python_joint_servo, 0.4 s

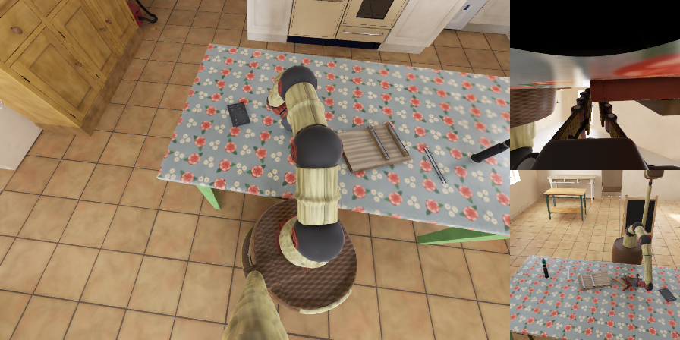R joints 13 55 30 63 -36 100 -19, 437 -258 794, -87 -40 -28, 41 -91 0, 12. Torso joints 164. Base. Camera 36 171 1632, 38 -13 -92, -31 -95 0
arm.servo_j([0.224, 0.954, 0.523, 1.106, -0.629, 1.745, -0.330])
arm.gripper.move(0.012)
torso.move(0.164)
base.move(0.000, 0.000, 0.000)

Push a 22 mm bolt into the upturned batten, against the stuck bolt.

arm.servo_j([0.224, 0.950, 0.525, 1.109, -0.629, 1.739, -0.325])
arm.gripper.move(0.000)
